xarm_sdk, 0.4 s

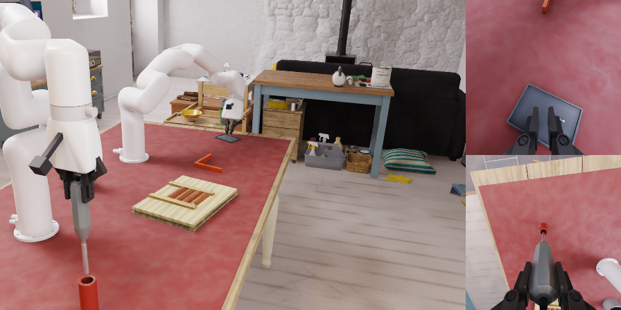R 415 -618 327, 0 0 -100, -99 11 0, 33. L 383 753 51, 0 -61 -79, -100 2 -1, 13. Camera 899 -1329 713, -22 91 -35, 97 25 4
right.set_servo_cartesian([414.9, -617.9, 327.1, -179.9, 0.1, -96.4])
right.set_gripper_position(316)
left.set_servo_cartesian([382.7, 753.1, 50.7, -179.3, -37.4, -91.6])
left.set_gripper_position(127)

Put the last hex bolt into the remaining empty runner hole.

right.set_servo_cartesian([414.9, -617.9, 328.4, -179.9, 0.0, -96.4])
right.set_gripper_position(191)
left.set_servo_cartesian([370.8, 756.0, 50.1, -177.2, -37.1, -76.1])
